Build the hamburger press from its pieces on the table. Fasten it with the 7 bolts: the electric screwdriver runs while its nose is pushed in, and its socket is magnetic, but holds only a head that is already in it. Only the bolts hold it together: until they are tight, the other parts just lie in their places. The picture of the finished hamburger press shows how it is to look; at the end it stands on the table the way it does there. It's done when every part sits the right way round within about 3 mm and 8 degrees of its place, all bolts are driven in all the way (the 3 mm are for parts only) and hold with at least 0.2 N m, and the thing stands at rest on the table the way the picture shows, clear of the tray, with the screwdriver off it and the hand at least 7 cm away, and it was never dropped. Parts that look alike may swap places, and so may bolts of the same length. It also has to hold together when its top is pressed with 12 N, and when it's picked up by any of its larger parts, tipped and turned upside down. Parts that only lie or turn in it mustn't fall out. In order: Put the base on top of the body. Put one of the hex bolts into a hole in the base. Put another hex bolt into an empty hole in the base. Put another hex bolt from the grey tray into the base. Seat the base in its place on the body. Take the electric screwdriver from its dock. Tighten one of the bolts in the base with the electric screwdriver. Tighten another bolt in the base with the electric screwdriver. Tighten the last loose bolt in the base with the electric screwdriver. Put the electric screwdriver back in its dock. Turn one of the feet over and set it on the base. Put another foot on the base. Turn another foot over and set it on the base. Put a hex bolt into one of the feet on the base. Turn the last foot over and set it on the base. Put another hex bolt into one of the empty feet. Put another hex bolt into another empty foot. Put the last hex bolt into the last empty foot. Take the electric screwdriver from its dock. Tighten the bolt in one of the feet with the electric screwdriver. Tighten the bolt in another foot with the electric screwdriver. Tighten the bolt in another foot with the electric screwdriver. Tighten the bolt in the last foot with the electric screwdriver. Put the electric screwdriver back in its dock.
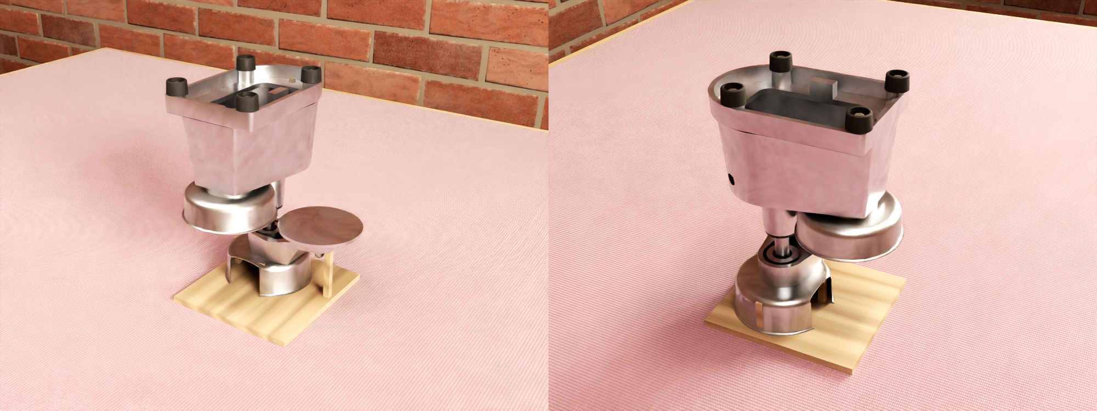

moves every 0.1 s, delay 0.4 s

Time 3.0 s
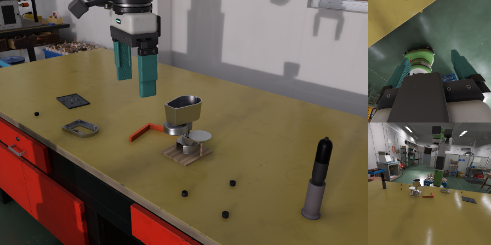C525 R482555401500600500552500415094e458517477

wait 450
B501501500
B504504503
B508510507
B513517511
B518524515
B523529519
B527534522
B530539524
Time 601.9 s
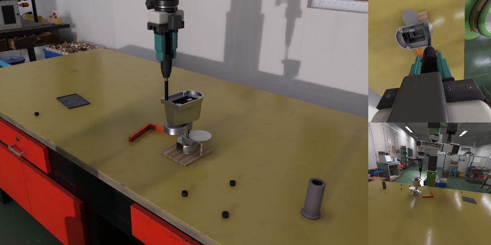C525 R491567497500600501429500430032e436512558

hold
hold
hold
hold
hold
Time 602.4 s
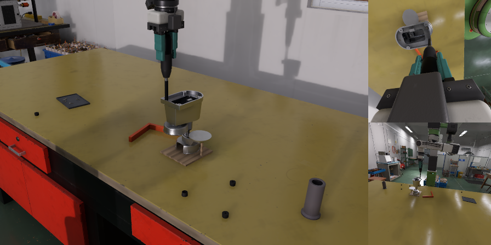C525 R491567497500600501429500430032e436512558

hold
hold
hold
hold
hold
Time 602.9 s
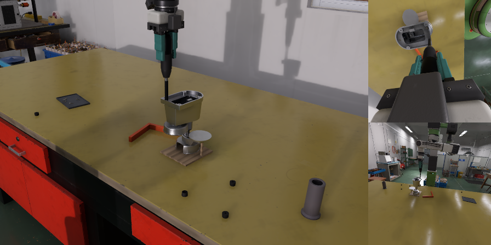C525 R491567497500600501429500430032e436512558

hold
hold
hold
hold
hold
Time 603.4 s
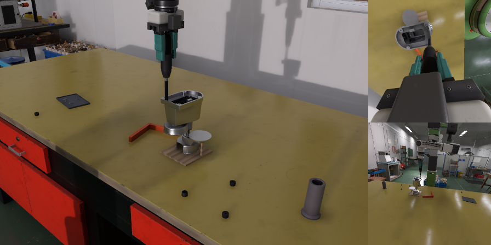C525 R491567497500600501429500430032e436512558

hold
R500501500
R500498499
R500495499
R500492500
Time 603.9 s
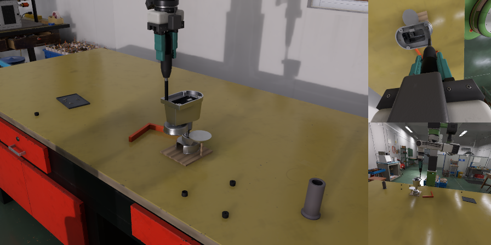C525 R491567497500600501429500430032e436512558

R500489499
R503488497
R504490496
R503493497
hold
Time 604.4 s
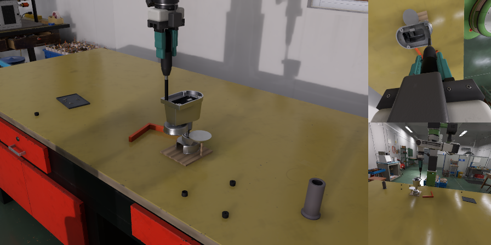C525 R491564497500600501429500430032e437511559

hold
hold
hold
hold
hold
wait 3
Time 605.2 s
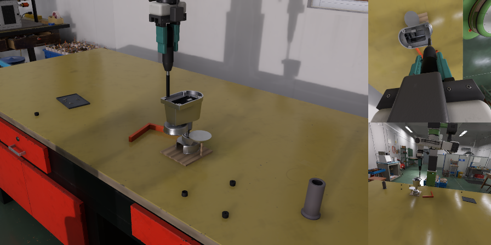C525 R492562496499600501429500430032e440509559

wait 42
R502498498500499500500
R506496494500496500500
R510496490500493500500
R514497487500490500500
R515499486500491499500
R513499488500494499500
R508499492500497500500
hold
hold
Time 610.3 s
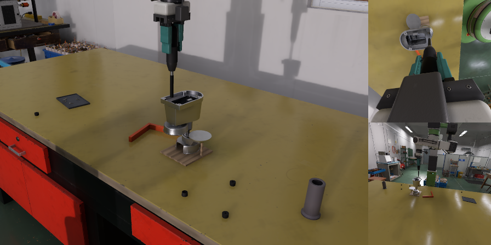C525 R497561491499600501437500422032e450510557

hold
hold
hold
hold
hold
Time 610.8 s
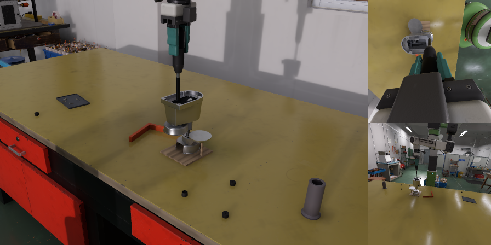C525 R500561489500600501440500420032e454510556

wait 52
R499502501
R498506502
R497507502
R497506501
R498504501
R500502501
R500500500
hold
